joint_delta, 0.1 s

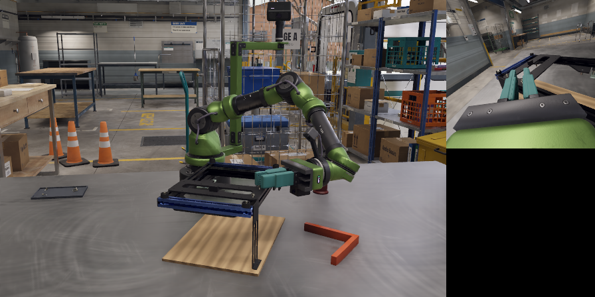R joints -11 65 -39 76 -81 98 -84, 408 -304 163, -46 -89 0, -89 46 0, 15. Camera 859 -1052 431, -58 78 -22, 80 60 0

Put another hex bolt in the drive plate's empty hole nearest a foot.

R494475491519498497499500
